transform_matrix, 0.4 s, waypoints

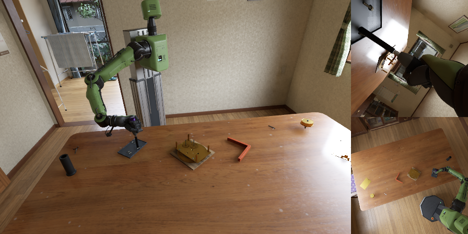R 479 -479 919, 100 -1 -5, 1 100 -4, 0, tips 35 65 102, 20 37 68, 5 36 68, -9 33 62. Base. Camera 1184 -869 1440, -64 58 -51, 70 71 -6
matrix: -0.051 0.006 0.999 0.479 -0.040 0.999 -0.008 -0.479 -0.998 -0.040 -0.051 0.919; gripper: 0.000; thumb: 0.035 0.065 0.102; index: 0.020 0.037 0.068; middle: 0.005 0.036 0.068; ring: -0.009 0.033 0.062
base: 0.000 0.000 0.000

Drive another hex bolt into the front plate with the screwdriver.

matrix: -0.055 0.030 0.998 0.482 -0.043 0.999 -0.033 -0.483 -0.998 -0.045 -0.053 0.919; thumb: 0.034 0.069 0.100; index: 0.021 0.046 0.056; middle: 0.005 0.043 0.058; ring: -0.010 0.043 0.053
